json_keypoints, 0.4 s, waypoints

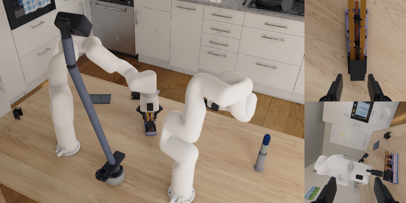R 470 -241 270, 0 100 0, 26 0 -97, 70. L 373 -1 111, 1 0 -100, 52 -85 1, 48. Camera -847 -647 1240, 71 37 -60, 46 -89 0
{"right": {"points": [469.9, -361.4, 269.5, 458.4, -241.4, 312.9, 481.5, -241.3, 226.2]}, "left": {"points": [372.8, -0.8, 230.6, 391.1, -30.2, 110.8, 355.9, 27.9, 110.5]}}

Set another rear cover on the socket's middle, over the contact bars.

{"right": {"points": [469.9, -361.6, 269.7, 458.5, -241.6, 313.0, 481.6, -241.6, 226.3]}, "left": {"points": [347.9, 150.0, 274.2, 356.6, 105.9, 154.1, 338.3, 193.9, 154.2]}}
